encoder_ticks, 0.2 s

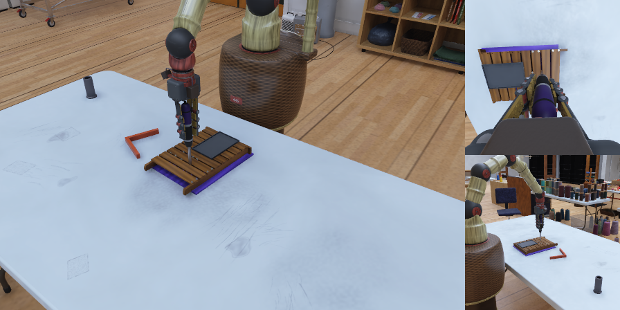R joints -12 24 32 79 2 43 -75, 646 137 168, 2 2 -100, 100 -7 2, 29. Torso joints 255. Base. Camera 1416 891 828, -65 -49 -58, -60 80 0
1912,2327,2416,2949,2068,2533,1193,29,255,0,0,2048

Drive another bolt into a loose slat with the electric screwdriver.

1911,2327,2418,2950,2063,2528,1197,0,255,0,0,2048
